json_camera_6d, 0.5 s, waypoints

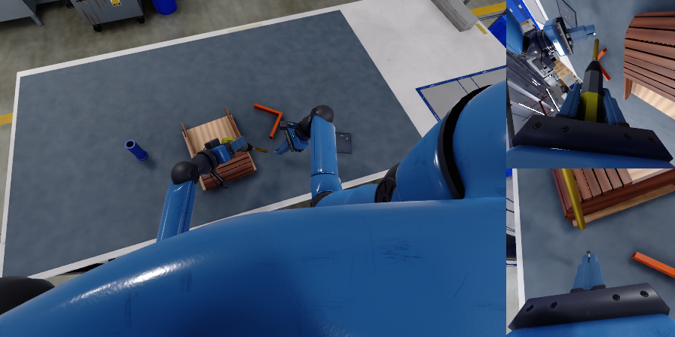R 104 -69 913, -53 45 72, -25 -89 37, 2. L -55 -86 772, 56 -46 69, -73 11 67, 38. Base. Camera 880, 0 -37 -93
{"right": {"position": [0.104, -0.069, 0.913], "rotation": [-0.809, -0.023, -0.587, -0.246, -0.895, 0.374], "gripper": 0.002}, "left": {"position": [-0.055, -0.086, 0.772], "rotation": [0.384, 0.881, 0.275, -0.733, 0.110, 0.671], "gripper": 0.038}, "base": [0.000, 0.000, 0.000]}

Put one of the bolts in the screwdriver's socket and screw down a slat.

{"right": {"position": [0.085, -0.066, 0.908], "rotation": [-0.782, -0.008, -0.623, -0.280, -0.889, 0.362], "gripper": 0.000}, "left": {"position": [-0.054, -0.086, 0.771], "rotation": [0.386, 0.881, 0.275, -0.731, 0.110, 0.673], "gripper": 0.028}, "base": [0.000, 0.000, 0.000]}
